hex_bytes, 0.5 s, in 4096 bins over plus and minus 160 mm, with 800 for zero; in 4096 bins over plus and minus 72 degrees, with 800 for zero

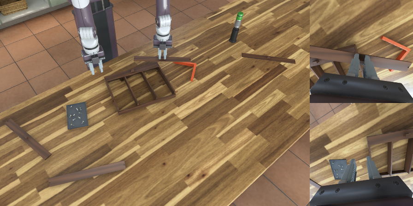R -274 870 917, 1 100 0, 92 -1 40, 32. L 50 922 1085, 1 100 0, 100 -1 -4, 17. Base. Camera 1022, 1 77 63, 100 -1 0

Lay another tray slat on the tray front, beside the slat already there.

7FF7FC801800800800A9A4B03CF7ED7FD80B657FFF800800800
